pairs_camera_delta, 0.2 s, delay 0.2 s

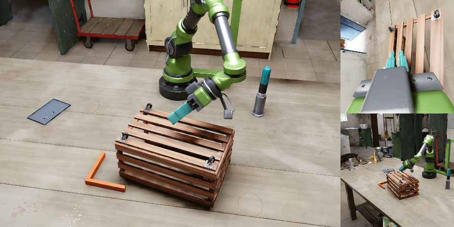R 11 13 951, -77 60 23, 15 -19 97, 11. Camera 805, -1 -79 -61

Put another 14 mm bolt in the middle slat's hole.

position x=-77 y=-22 z=+43 rotation rx=-8.8 ry=+14.3 rz=-1.6
